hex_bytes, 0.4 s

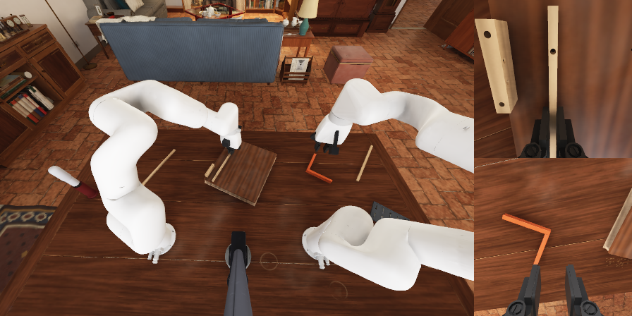R 357 558 466, 0 100 0, -98 0 20, 26. L -32 729 583, 0 100 0, 90 0 -44, 6. Camera 799, 0 81 59, 100 0 0

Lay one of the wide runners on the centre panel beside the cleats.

800800800800800800B4D8008007FA800800800C39
